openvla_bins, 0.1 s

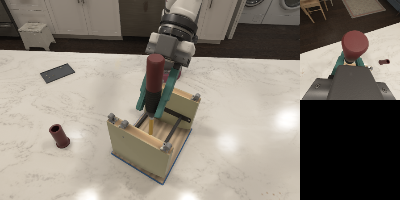R 0 16 362, -33 94 12, -89 -35 29, 30. Camera 610, 4 -69 -72

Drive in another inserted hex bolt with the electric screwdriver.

135 133 128 128 124 125 1
